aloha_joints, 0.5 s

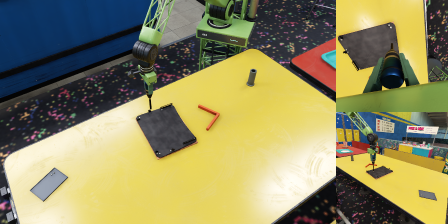R joints 9 43 92 0 45 30, 916 -133 957, 1 0 -100, -63 -77 -1, 36. Torso joints 630. Base. Camera 1867 404 1971, -62 -28 -73, -39 92 -3
[0.154, 0.743, 1.601, -0.001, 0.783, 0.531, 0.34, 0.630, 0.000, 0.000, 0.000]

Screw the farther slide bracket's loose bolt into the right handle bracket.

[0.171, 0.753, 1.614, -0.002, 0.769, 0.550, 0.25, 0.630, 0.000, 0.000, 0.000]
